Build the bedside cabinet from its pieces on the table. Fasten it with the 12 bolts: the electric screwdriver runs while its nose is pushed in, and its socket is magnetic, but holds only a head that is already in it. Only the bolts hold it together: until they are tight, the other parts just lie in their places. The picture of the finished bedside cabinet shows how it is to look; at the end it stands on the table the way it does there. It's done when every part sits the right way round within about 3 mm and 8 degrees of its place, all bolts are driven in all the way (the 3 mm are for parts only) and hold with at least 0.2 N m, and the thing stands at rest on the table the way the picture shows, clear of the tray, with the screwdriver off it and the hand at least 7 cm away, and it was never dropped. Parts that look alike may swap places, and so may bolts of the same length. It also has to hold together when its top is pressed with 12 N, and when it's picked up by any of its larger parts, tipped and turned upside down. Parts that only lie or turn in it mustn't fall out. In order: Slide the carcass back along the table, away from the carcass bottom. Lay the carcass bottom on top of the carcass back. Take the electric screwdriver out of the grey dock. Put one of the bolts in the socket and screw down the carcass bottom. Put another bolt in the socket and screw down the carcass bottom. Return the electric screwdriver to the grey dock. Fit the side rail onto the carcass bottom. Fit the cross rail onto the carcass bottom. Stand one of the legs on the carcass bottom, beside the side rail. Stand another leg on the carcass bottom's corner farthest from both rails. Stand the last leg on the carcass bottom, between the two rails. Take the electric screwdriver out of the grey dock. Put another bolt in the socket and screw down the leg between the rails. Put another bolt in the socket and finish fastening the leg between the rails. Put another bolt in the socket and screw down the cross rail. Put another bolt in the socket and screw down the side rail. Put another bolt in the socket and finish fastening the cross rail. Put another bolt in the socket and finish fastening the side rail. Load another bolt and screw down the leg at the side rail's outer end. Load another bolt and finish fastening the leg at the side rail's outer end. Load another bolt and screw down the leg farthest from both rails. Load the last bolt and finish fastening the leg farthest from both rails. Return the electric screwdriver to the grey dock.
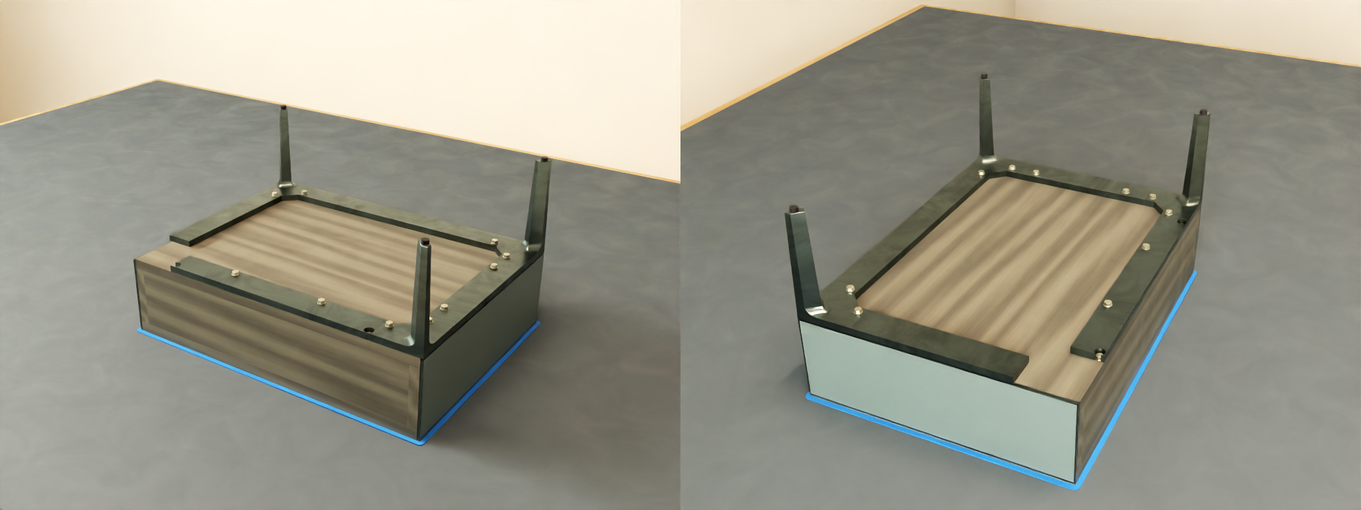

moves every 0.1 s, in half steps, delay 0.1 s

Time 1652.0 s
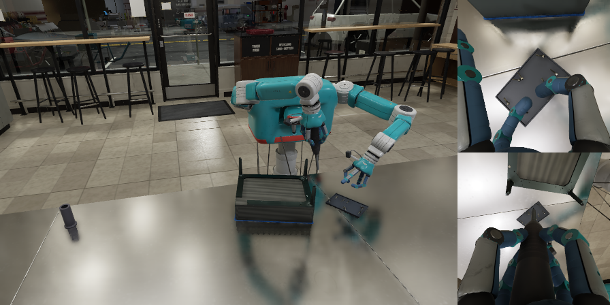C527 R572612494517598511563481575025t500481622i518500622m500519622r481500622e518577542 L625676515455589491435475572011t500512611i593500612m500488611r404500609e694620573

R475538487483500525500t498526484i471496480m492467476r536497473 L533528481518456457500t500499500i504500497m500501500
R487566495489500517500t498526483i471496480m492467476r536497472e480518494 L528526481517458459500t500498499m500503499
R495584497495500506500t498526483i471496480m492467476r536497472 L525526482515460463500t500500501m500500501
R499580497t498526483i471496480m492467476r536497473 L518522487512470472500i503500497
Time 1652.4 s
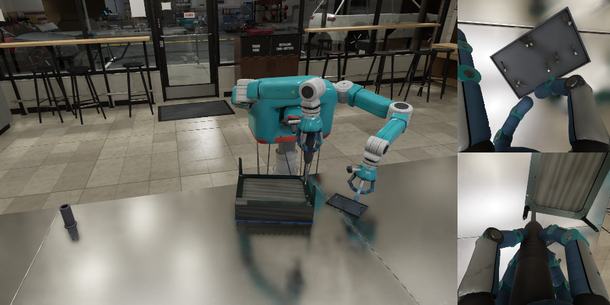C527 R567623490501600500565499576025t500481622i518500622m500519622r481500622e515581541 L633683510487599495410491544007t500510611i594500611m500490611r404500609e684616566

R500560500t498526484i471496480m492467476r536497473 L511514492507480481500
R501538503t498526484i471496480m492467476r536497473 L506506497504488488500
R501522503t498526483i471496480m492467476r536497472e498508499 Lt500500499i503500497
R501510503t498526483i471496480m492467476r536497472
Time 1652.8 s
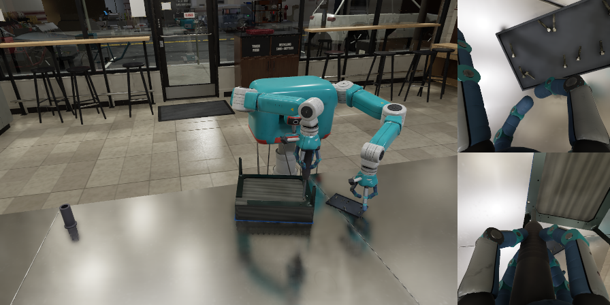C527 R567636490502600500565499576025t500481622i518500622m500519622r481500622e513586539 L635686508500600500405500530008t500511612i594500611m500490611r404500609e679617564

Rt498526483i471496480m492467476r536497472
Rt498526484i471496480m492467476r536497473
R498494504t498526484i471496480m492467476r536497473
Rt498526484i471496480m492467476r536497473 L501498503
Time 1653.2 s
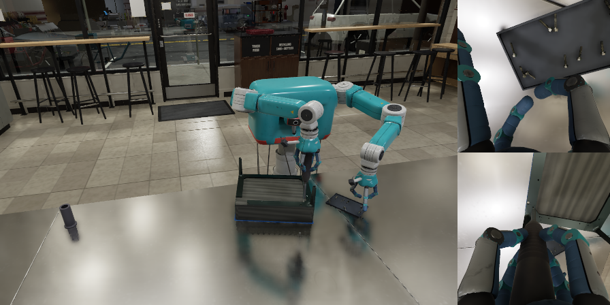C527 R567637490502600500565499576025t500481622i518500622m500519622r481500622e513586539 L635686508500600500405500530007t500510611i594500611m500490611r404500609e679617564

Rt498526483i471496480m492467476r536497472
Rt498526483i471496480m492467476r536497472
Rt498526484i471496480m492467476r536497473
Rt498526484i471496480m492467476r536497473
Rt498526484i471496480m492467476r536497473
Rt498526483i471496480m492467476r536497472
Rt498526483i471496480m492467476r536497472
Rt498526484i471496480m492467476r536497473
Rt498526484i471496480m492467476r536497473
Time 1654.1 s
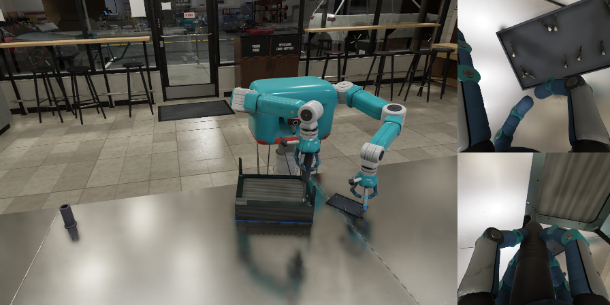C527 R567637490502600500565499576025t500481622i518500622m500519622r481500622e513586539 L636686509500600500405500530007t500510611i594500611m500490611r404500609e679617564

Rt498526484i471496480m492467476r536497473
Rt498526483i471496480m492467476r536497472
Rt498526483i471496480m492467476r536497472
Rt498526484i471496480m492467476r536497473
Rt498526484i471496480m492467476r536497473
Rt498526484i471496480m492467476r536497473
Rt498526483i471496480m492467476r536497472
Rt498526483i471496480m492467476r536497472
Rt498526484i471496480m492467476r536497473
Rt498526484i471496480m492467476r536497473
Rt498526484i471496480m492467476r536497473
Rt498526483i471496480m492467476r536497472
Rt498526483i471496480m492467476r536497472
Rt498526484i471496480m492467476r536497473
Rt498526484i471496480m492467476r536497473
Rt498526484i471496480m492467476r536497473
Rt498526483i471496480m492467476r536497472
Rt498526483i471496480m492467476r536497472
Rt498526484i471496480m492467476r536497473
Rt498526484i471496480m492467476r536497473
Rt498526484i471496480m492467476r536497473
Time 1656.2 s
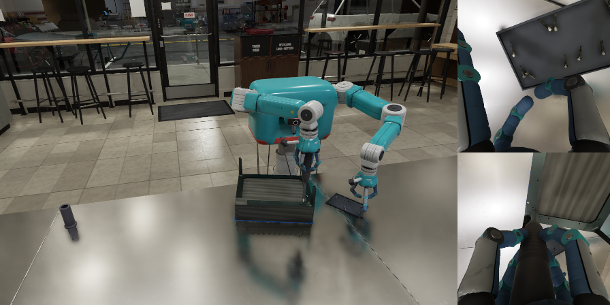C527 R567637490502600500565499576025t500481622i518500622m500519622r481500622e513586539 L636686509500600500405500530007t500510611i594500611m500490611r404500609e679617564

Rt498526483i471496480m492467476r536497472
Rt498526483i471496480m492467476r536497472
Rt498526484i471496480m492467476r536497473
Rt498526484i471496480m492467476r536497473
Rt498526484i471496480m492467476r536497473
Rt498526484i471496480m492467476r536497473
Rt498526483i471496480m492467476r536497472
Rt498526483i471496480m492467476r536497472
Rt498526484i471496480m492467476r536497473
Rt498526484i471496480m492467476r536497473
Rt498526484i471496480m492467476r536497473
Rt498526484i471496480m492467476r536497473
Rt498526484i471496480m492467476r536497473
Rt498526483i471496480m492467476r536497472
Rt498526483i471496480m492467476r536497472
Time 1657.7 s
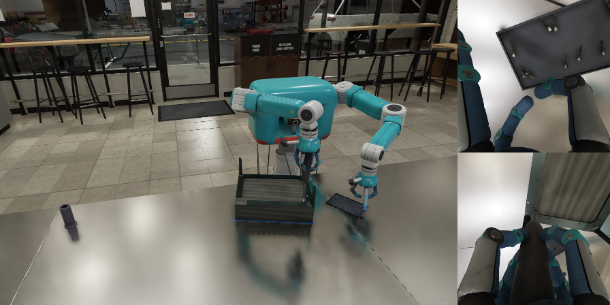C527 R567637490502600500565499576025t500481622i518500622m500519622r481500622e513586539 L636686509500600500405500530007t500510611i594500611m500490611r404500609e679617564

Rt498526484i471496480m492467476r536497473
Rt498526484i471496480m492467476r536497473
Rt498526484i471496480m492467476r536497473
Rt498526484i471496480m492467476r536497473
Rt498526484i471496480m492467476r536497473
Rt498526484i471496480m492467476r536497473
Rt498526484i471496480m492467476r536497473
Rt498526484i471496480m492467476r536497473
Rt498526484i471496480m492467476r536497473
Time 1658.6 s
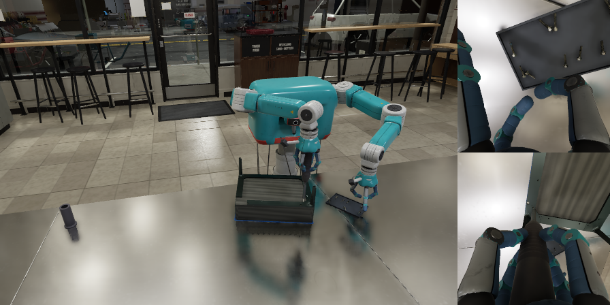C527 R567637490502600500565499576025t500481622i518500622m500519622r481500622e513586539 L636686509500600500405500530007t500510611i594500611m500490611r404500609e679617564

Rt498526484i471496480m492467476r536497473
Rt498526484i471496480m492467476r536497473
Rt498526484i471496480m492467476r536497473
Rt498526484i471496480m492467476r536497473
R499496502t498526484i471496480m492467476r536497473
R497498501t498526484i471496480m492467476r536497473
R497500501t498526484i471496480m492467476r536497473
Rt498526484i471496480m492467476r536497473
R499498502t498526484i471496480m492467476r536497473
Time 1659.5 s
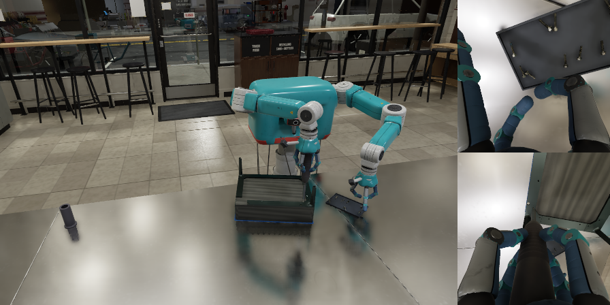C527 R567638490502600500565499576025t500481622i518500622m500519622r481500622e513586539 L635686508500600500405500530007t500510611i594500611m500490611r404500609e679617564

R499498502t498526484i471496480m492467476r536497473
R501498503t498526484i471496480m492467476r536497473
R501498503t498526484i471496480m492467476r536497473
R500500504t498526484i471496480m492467476r536497473
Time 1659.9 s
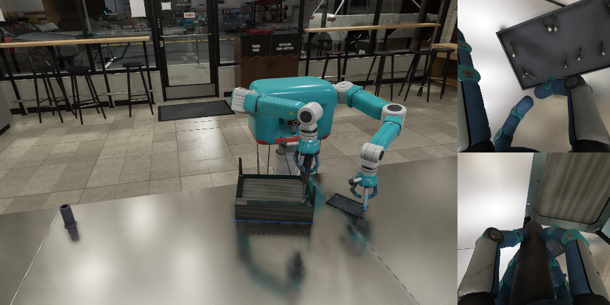C527 R567639490502600500565499576025t500481622i518500622m500519622r481500622e513586539 L635686508500600500405500530007t500510611i594500611m500490611r404500609e679617564

R500504504t498526484i471496480m492467476r536497473
R498504504t498526484i471496480m492467476r536497473
R498502504t498526484i471496480m492467476r536497473
R498500504t498526484i471496480m492467476r536497473
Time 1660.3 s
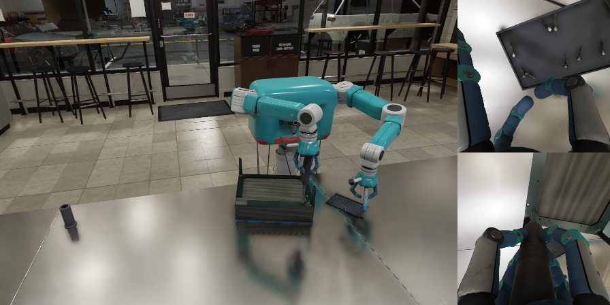C527 R567640490502600500565499576025t500481622i518500622m500519622r481500622e512587539 L636686508500600500405500530007t500510611i594500611m500490611r404500609e679617564

R499500502t498526484i471496480m492467476r536497473
R501500503t498526484i471496480m492467476r536497473
Rt498526483i471496480m492467476r536497473
Rt498525484i471496480m492467476r536497473
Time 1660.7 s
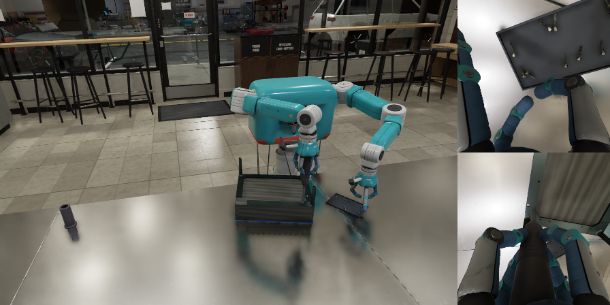C527 R567641490502600500565499576025t500481622i518500622m500519622r481500622e512588539 L636686509500600500405500530007t500510611i594500611m500490611r404500609e679617564

Rt498525484i471496480m492467476r536497473
Rt498525484i471496480m492467476r536497473
R499496502t498526484i471496480m492467476r536497473
Rt498526484i471496480m492467476r536497473
Rt498526484i471496480m492467476r536497474
Rt498526484i471496480m492467476r536497473
Rt498526484i471496480m492467476r536497473
Rt498526484i471496480m492467476r536497473
Rt498526484i471496480m492467476r536497473
Rt498526484i471496480m492467476r536497473
Rt498526484i471496480m492467476r536497473
Rt498526484i471496480m492467476r536497473
R498500504t498526484i471496480m492467476r536497473
R498504504t498526484i471496480m492467476r536497473
R499508502t498525484i471496480m492467476r535497474
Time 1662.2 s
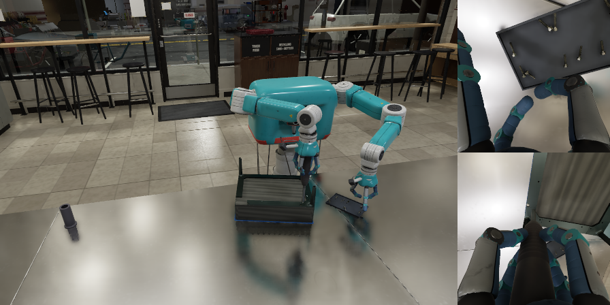C527 R567641490502600499565499576025t500481622i518500622m500519622r481500622e511588539 L636686509500600500405500530007t500510611i594500611m500490611r404500609e679617564

R499510502t498525484i471496480m492467476r535497474
Rt498526484i471496480m492467476r536497473
Rt498526484i471496480m492467476r536497473
Rt498525484i471496480m492467476r536497473
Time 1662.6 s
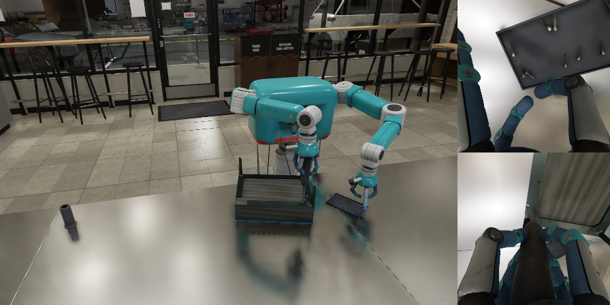C527 R567642490502600499565499576025t500481622i518500622m500519622r481500622e511588539 L636686509500600500405500530007t500510611i594500611m500490611r404500609e679617564

Rt498525485i471496480m492467476r535497474
R501506503t498525484i471496480m492467476r535497474e499530493
R501510503t498526484i471496480m492467476r536497473
Rt498525485i471496480m492467476r536497473
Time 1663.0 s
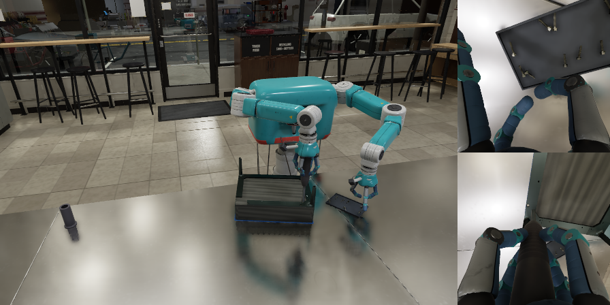C527 R567642490502600499564499576025t500481622i518500622m500519622r481500622e511590538 L636686509500600500405500530007t500510611i594500611m500490611r404500609e679617564

R499508502t498525484i471496480m492467476r536497473
R499510502t498525484i471496480m492467476r535497473
R499512502502500501500t498525484i471496480m492467476r535497474
Rt498525484i471496480m492467476r535497474
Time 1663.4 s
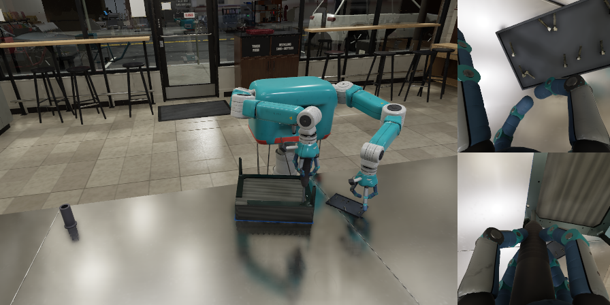C527 R567642490502600499564499576025t500481622i518500622m500519622r481500622e511592538 L635686509500600500405500530007t500510611i594500611m500490611r404500609e679617564

R499512502t498525485i471496480m492467476r535497475
Rt498525485i471496480m492467476r535497475
R499514502t498525485i471496480m492467476r535497474
Rt498525485i471496481m492467477r535497475
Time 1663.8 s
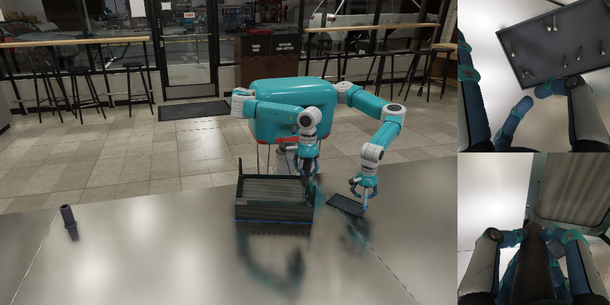C527 R567643490502600499564499576025t500481622i518500622m500519622r481500622e511592538 L636686509500600500405500530007t500510611i594500611m500490611r404500609e679617564

Rt498525485i471496480m492467476r535497474
R499512502t498525485i471496480m492467476r535497474
Rt498525485i471496480m492467476r535497474
R499512502t498525485i471496481m492467477r535497475
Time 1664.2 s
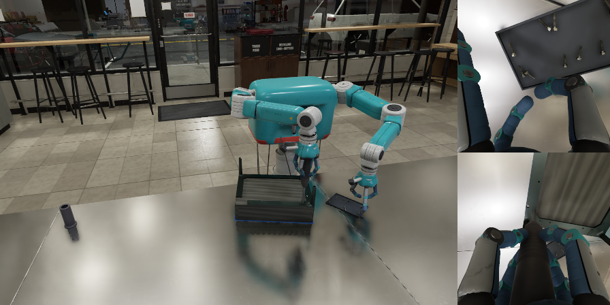C527 R567643490502600499564499576025t500481622i518500622m500519622r481500622e511592538 L636686509500600500405500530007t500510611i594500611m500490611r404500609e679617564

Rt498525485i471496481m492467477r535497475
R499512502t498525485i471496480m492467476r535497474
Rt498525485i471496480m492467476r535497474
R499514502t498525485i471496480m492467476r535497474
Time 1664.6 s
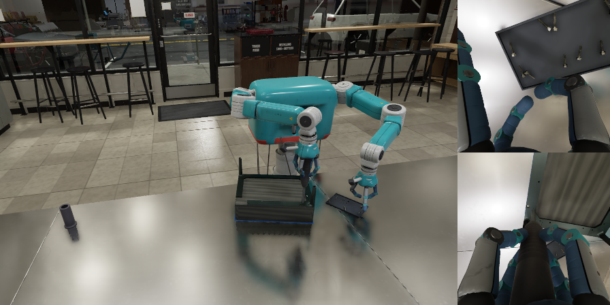C527 R567643490502600499564499576025t500481622i518500622m500519622r481500622e511592538 L635686509500600500405500530007t500510611i594500611m500490611r404500609e679617564

Rt498525485i471496481m492467477r535497475
Rt498525485i471496480m492467476r535497474
Rt498525485i471496480m492467476r535497474
Rt498525485i471496480m492467476r535497474
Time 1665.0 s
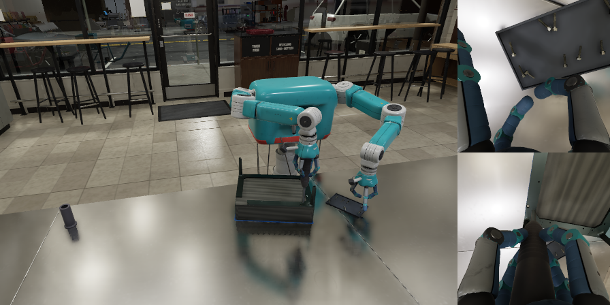C527 R567643490502600499564499576025t500481622i518500622m500519622r481500622e511592538 L636686509500600500405500530007t500510611i594500611m500490611r404500609e679617564

Rt498525485i471496480m492467476r535497474
Rt498525485i471496481m492467477r535497475
Rt498525485i471496481m492467477r535497475
Rt498525484i471496480m492467476r535497474
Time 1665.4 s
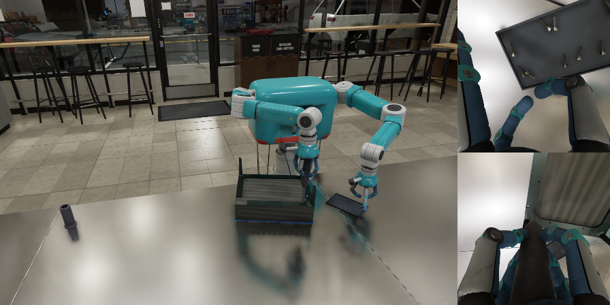C527 R567643490502600499564499576025t500481622i518500622m500519622r481500622e511592538 L636686509500600500405500530007t500510611i594500611m500490611r404500609e679617564

R499512502t498525485i471496480m492467476r535497474
R499514502t498525484i471496480m492467476r535497474
Rt498525485i471496480m492467476r535497474
Rt498525485i471496480m492467476r535497474
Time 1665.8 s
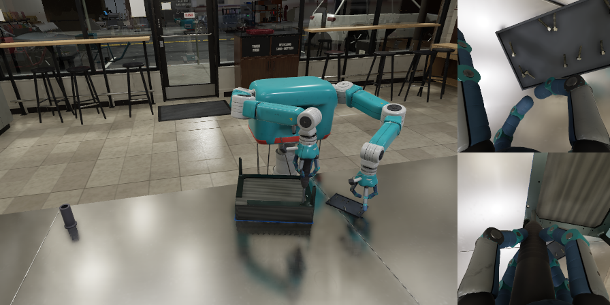C527 R567643490502600499564499576025t500481622i518500622m500519622r481500622e511592538 L636686509500600500405500530007t500510611i594500611m500490611r404500609e679617564

Rt498525485i471496480m492467476r535497474
Rt498525485i471496481m492467477r535497475
Rt498525485i471496481m492467477r535497475
Rt498525484i471496480m492467476r535497474
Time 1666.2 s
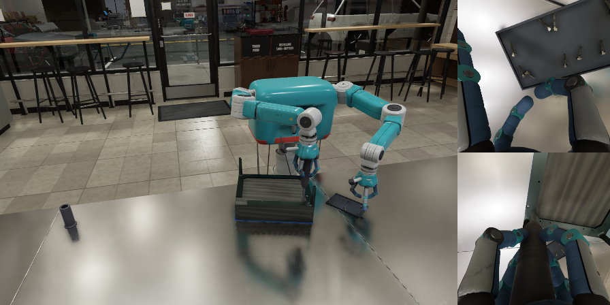C527 R567643490502600499564499576025t500481622i518500622m500519622r481500622e511592538 L636686509500600500405500530007t500510611i594500611m500490611r404500609e679617564

Rt498525484i471496480m492467476r535497474
Rt498525484i471496480m492467476r535497474
R498514504t498525485i471496480m492467476r535497474
Rt498525485i471496481m492467477r535497475
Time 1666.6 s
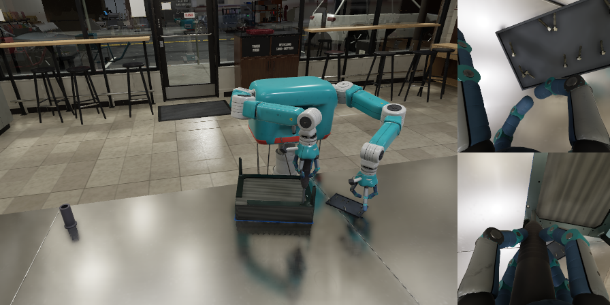C527 R567644490502600499564499577025t500481622i518500622m500519622r481500622e511592538 L636686509500600500405500530007t500510611i594500611m500490611r404500609e679617564

Rt498525485i471496480m492467476r534497475
Rt498525485i471496480m492467476r534497475
Rt498525485i471496481m492467476r535497475
Rt498525485i471496481m492467477r535497475
Rt498525485i471496481m492467476r535497475
Rt498525485i471496481m492467476r535497475
Rt498525485i471496481m492467476r535497475
Rt498525485i471496481m492467476r535497475
Rt498525485i471496481m492467476r535497475
Rt498525485i471496481m492467476r535497475
Rt498525485i471496481m492467476r535497475
Rt498525485i471496481m492467476r535497475
Rt498525485i471496481m492467476r535497475
Rt498525485i471496481m492467476r535497475
Rt498525485i471496481m492467476r535497475
Rt498525485i471496481m492467476r535497475
Rt498525485i471496481m492467476r535497475
Rt498525485i471496481m492467476r535497475
Rt498525485i471496481m492467476r535497475
Rt498525485i471496481m492467476r535497475
Rt498525485i471496481m492467476r535497475
Rt498525485i471496481m492467476r535497475
Rt498525485i471496481m492467476r535497475
Rt498525485i471496481m492467476r535497475
Rt498525485i471496481m492467476r535497475
Rt498525485i471496481m492467476r535497475
Rt498525485i471496481m492467476r535497475
Rt498525485i471496481m492467476r535497475
Rt498525485i471496481m492467476r535497475
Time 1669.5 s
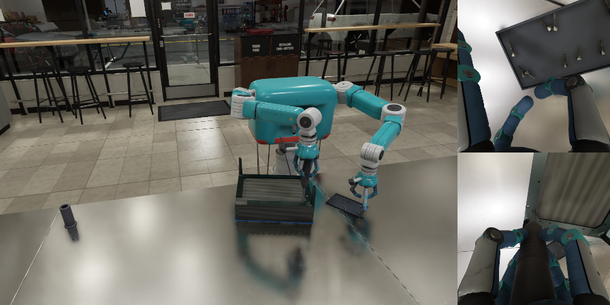C527 R567644490502600499564500576025t500481622i518500622m500519622r481500622e511592538 L636686509500600500405500530007t500510611i594500611m500490611r404500609e679617564

Rt498525485i471496481m492467476r535497475
Rt498525485i471496481m492467476r535497475
Rt498525485i471496481m492467476r535497475
Rt498525485i471496481m492467476r535497475
Rt498525485i471496481m492467476r535497475
Rt498525485i471496481m492467476r535497475
Rt498525485i471496481m492467476r535497475
Rt498525485i471496481m492467476r535497475
Rt498525485i471496481m492467476r535497475
Rt498525485i471496481m492467476r535497475
Rt498525485i471496481m492467476r535497475
Rt498525485i471496481m492467476r535497475
Rt498525485i471496481m492467476r535497475
Rt498525485i471496481m492467476r535497475
Rt498525485i471496481m492467476r535497475
Rt498525485i471496481m492467476r535497475
Rt498525485i471496481m492467476r535497475
Rt498525485i471496481m492467476r535497475
Rt498525485i471496481m492467476r535497475
Rt498525485i471496481m492467476r535497475
Rt498525485i471496481m492467476r535497475
Rt498525485i471496481m492467476r535497475
Rt498525485i471496481m492467476r535497475
Rt498525485i471496481m492467476r535497475
Rt498525485i471496481m492467476r535497475
Rt498525485i471496481m492467476r535497475
Rt498525485i471496481m492467476r535497475
Rt498525485i471496481m492467476r535497475
Rt498525485i471496481m492467476r535497475
Rt498525485i471496481m492467476r535497475
Rt498525485i471496481m492467476r535497475
Rt498525485i471496481m492467476r535497475
Rt498525485i471496481m492467476r535497475
Rt498525485i471496481m492467476r535497475
Rt498525485i471496481m492467476r535497475
Rt498525485i471496481m492467476r535497475
Rt498525485i471496481m492467476r535497475
Rt498525485i471496481m492467476r535497475
Rt498525485i471496481m492467476r535497475
Rt498525485i471496481m492467476r535497475 L500500500500498500500
Rt498525485i471496481m492467476r535497475 L500504500500496500500
Rt498525485i471496481m492467476r535497475 L500514500500492500500
Rt498525485i471496481m492467476r535497475 L501524498500488500500
Rt498525485i471496481m492467476r535497475 L502532496500484500500
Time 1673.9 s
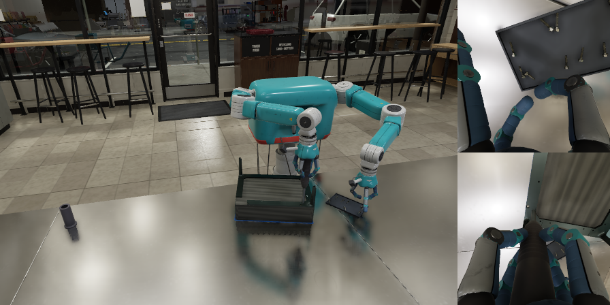C527 R567644490502600499564500576025t500481622i518500622m500519622r481500622e511592538 L636689509500600500403500526007t500510611i594500611m500490611r404500609e678619564

Rt498525485i471496481m492467476r535497475 L501534498500484500500
Rt498525485i471496481m492467476r535497475 L501530498500490500500
Rt498525485i471496481m492467476r535497475 L500520500
Rt498525485i471496481m492467476r535497475 L500512500
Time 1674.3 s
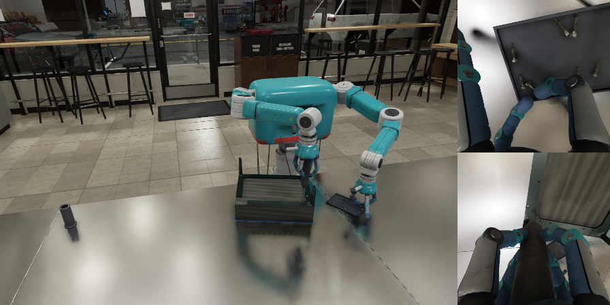C527 R567644490502600499564500576025t500481622i518500622m500519622r481500622e511592538 L636696508500600500401500517007t500510611i594500611m500490611r404500609e677622564

Rt498525485i471496481m492467476r535497475 L500510500
Rt498525485i472496481m492467476r535497475
Rt498525484i472496481m492467476r534497475 L499506502
Rt498525484i472496481m492467476r534497475
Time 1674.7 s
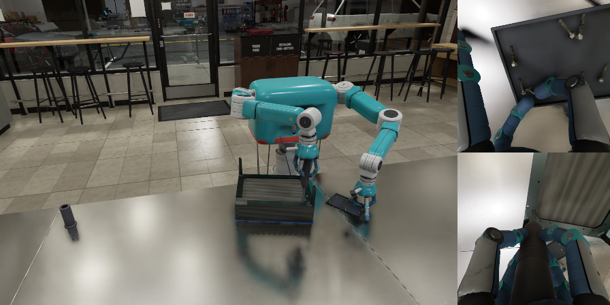C527 R567644490502600499564500576025t500481622i518500622m500519622r481500622e511592538 L636697508501600499401501517007t500510611i594500611m500490610r404500609e676623564

Rt498525485i472496481m492467476r535497475 Lt500500501
Rt498525484i472496481m492467476r535497474
Rt498525485i472496481m492467476r535497475 Lm500498502
Rt498525484i472496481m492467476r535497475
Rt498525484i472496481m492467476r535497475
Rt498525484i472496481m492467476r535497475
Rt498525484i472496481m492467476r535497475 Lt500501501m500498502
Rt498525484i472496481m492467476r535497475
Rt498525484i472496481m492467476r535497475
Rt498525484i472496481m492467476r535497475 Lm500498503
Rt498525484i472496481m492467476r535497475
Rt498525484i472496481m492467476r535497475
Rt498525484i472496481m492467476r535497475 Lt500502501
Rt498525485i472496482m492467476r535497475
Rt498525485i472496482m492467476r535497475
Rt498525484i472496481m492467476r535497475
Rt498525484i472496481m492467476r535497475
Rt498525484i472496481m492467476r535497475 L500504500t500501501
Rt498525485i472496482m492467476r535497475 L501500498m500497502
Rt498525485i472496482m492467476r535497475
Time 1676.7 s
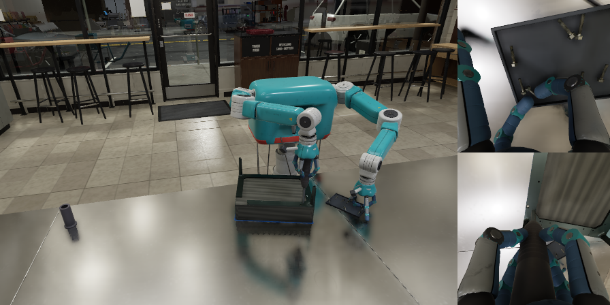C527 R567644490502600499564500576025t500481622i518500622m500519622r481500622e511592538 L636697508501600499401501517008t500511611i594500610m500490611r404500609e676623564

Rt498525485i472496482m492467476r535497475 L500504500m500497502
Rt498525485i472496482m492467476r535497475 L500506500t500500501i502500498m500499502
Rt498525484i472496481m492467476r535497475 Lt500495500m500504500
Rt498525484i472496481m492467476r535497475 L500506500m500505500
Rt498525485i472496482m492467476r535497475 Lt500495500m500505500
Rt498525485i472496482m492467476r535497475 Lt500497500
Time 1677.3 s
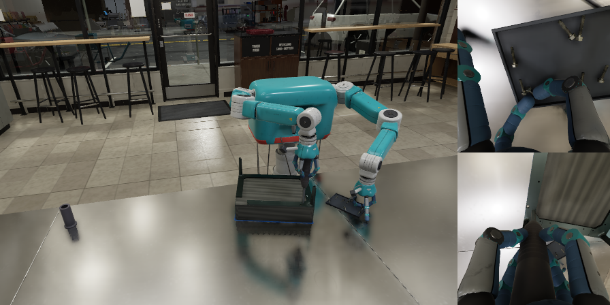C527 R567644490502600499564500576025t500481622i518500622m500519622r481500622e511592538 L636697508501600499401501517000t500507611i594500611m500493611r404500609e676623564

Rt498525485i472496482m492467476r535497475 Lt500498498i502500498m500503497r501500501
Rt498525485i472496482m492467476r535497475 Lt500497497i499500500m500505496r504500503
Rt498525485i472496482m492467476r535497475 L499504502i498500501r505500504
R499516502t498525484i472496481m492467476r535497474 L499500502t500497498i498500502m500506497r505500504
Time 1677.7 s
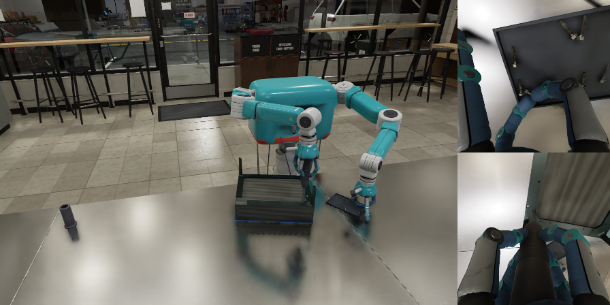C527 R567644490502600499564500576025t500481622i518500622m500519622r481500622e511592538 L636697508501600499401501517000t500505610i592500613m500494610r406500610e676623564

Rt498525485i472496482m492467476r535497475 L499494502i498500501m500507496r505500504
Rt498525484i472496481m492467476r535497474 L499488502t500496497i498500501m500508495r505500504
Rt498525484i472496481m492467476r535497474 L500482500500498500500i497500502r506500504
R497514501t498525484i472496481m492467476r535497474 L502478501t500495497i494500504r506500504
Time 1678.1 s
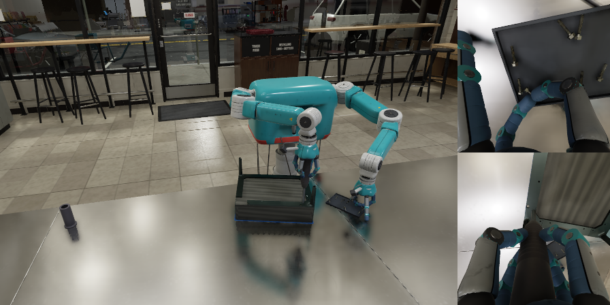C527 R567644490502600499565500576025t500481622i518500622m500519622r481500622e511592538 L636696508500600500401500517000t500505611i588500615m500494611r412500615e677622564

Rt498525485i472496482m492467476r535497475 L502476501r506500504
R499514502t498525485i472496482m492467476r535497475 L501474498i495500503r506500503
Rt498525485i472496482m493467476r535497475 L500478500i497500502r505500503
Rt498525484i472496481m493467476r535497474 Li497500501
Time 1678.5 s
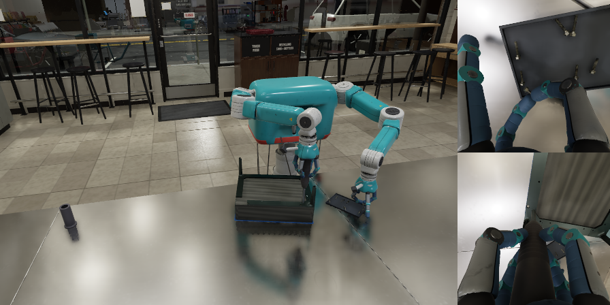C527 R567644490502600499564499576025t500481622i518500622m500519622r481500622e511592538 L636692508500600499401500516000t500505611i583500619m500494611r418500619e678620564

Rt498525484i472496481m493467476r535497474 Li498500501r504500502
Rt498525485i472496482m493467476r535497475 Lr502500501
Rt498525485i472496482m493467476r535497475 Li497500501
Rt498525485i472496482m493467476r535497475 Lr502500501
Rt498525484i472496482m493467476r535497474
Rt498525484i472496482m493467476r535497474 Li498500501
Rt498525484i472496482m493467476r535497474 Lr501500500
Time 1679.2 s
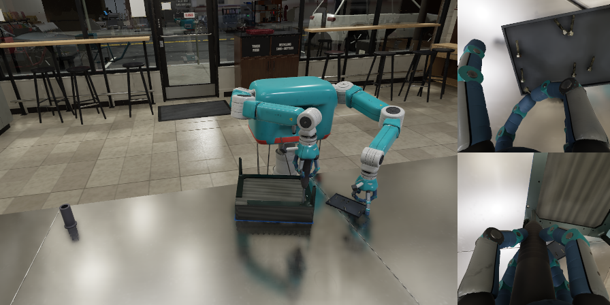C527 R567644490502600499564499576025t500481622i518500622m500519622r481500622e511592538 L636691508500600500401501516000t500505611i576500622m500494611r424500622e678620564

Rt498525485i472496482m493467476r535497475
Rt498525485i472496482m493467476r535497475
Rt498525484i472496482m493467476r535497474
Rt498525484i472496482m493467476r535497474
Rt498525484i472496482m493467476r535497474 Lr501500500
Rt498525485i472496482m493467476r535497475
Rt498525485i472496482m493467476r535497475
Rt498525484i472496482m493467476r535497474
Rt498525484i472496482m493467476r535497474
Rt498525484i472496482m493467476r535497474
Rt498525485i472496482m493467476r535497475
Rt498525485i472496482m493467476r535497475
Rt498525484i472496482m493467476r535497474
Rt498525484i472496482m493467476r535497474
Rt498525484i472496482m493467476r535497474
Rt498525485i472496482m493467476r535497475
Rt498525485i472496482m493467476r535497475
Rt498525484i472496482m493467476r535497474 L498492499500502500500
Rt498525484i472496482m493467476r535497474 L496484500499504502500
Rt498525484i472496482m493467476r535497474 L492480503496508507500
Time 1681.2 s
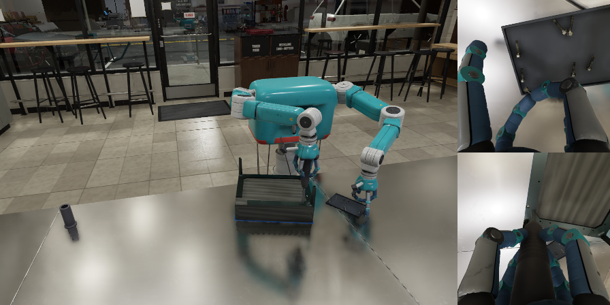C527 R567644490502600499564499576025t500481622i519500622m500519622r481500622e511592538 L636690508500600499402500517000t500505611i576500622m500494611r425500622e678619564

Rt498525485i472496482m493467476r535497475 L490478506494516512500
Rt498525485i472496482m493467476r535497475 L486480509493522517500
Rt498525484i472496482m493467476r535497474 L483480511492524520500
Rt498525484i472496482m493467476r535497474 L483480511489526521500
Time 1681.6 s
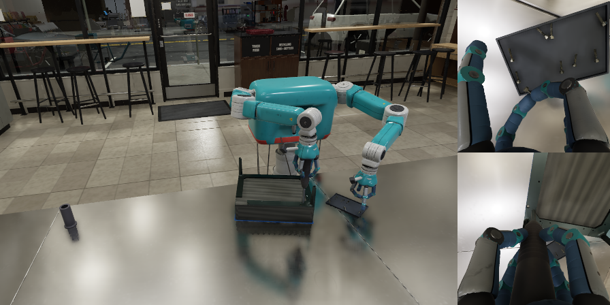C527 R567644490502600499564499576025t500481622i518500622m500519622r481500622e511592538 L633686509490599495405492530000t500505611i576500622m500494611r425500622e682618566

Rt498525484i472496482m493467476r535497474 L484478510489526521500
Rt498525484i472496482m493467476r535497474 L484478510492526520500
Rt498525484i472496482m493467476r535497474 L481480510492526520500
Rt498525484i472496482m493467476r535497474 L481482510489526521500
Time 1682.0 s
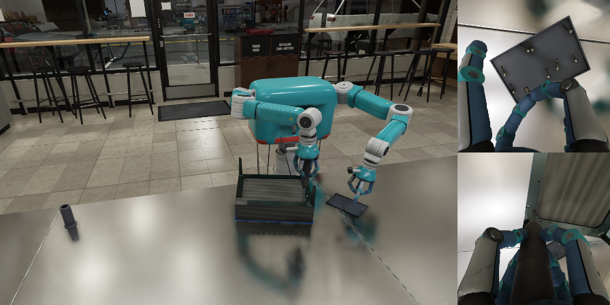C527 R567644490502600499564499576025t500481622i519500622m500519622r481500622e511592538 L629682511473596491415480549000t500505611i576500622m500494611r425500622e689619570

Rt498525485i472496482m493467476r535497475 L483480511489526521500
Rt498525485i472496482m493467476r535497475 L483480511490526520500
Rt498525484i472496482m493467476r535497474 L483480511488526519500
Rt498525484i472496482m493467476r535497474 L482480513485524519500
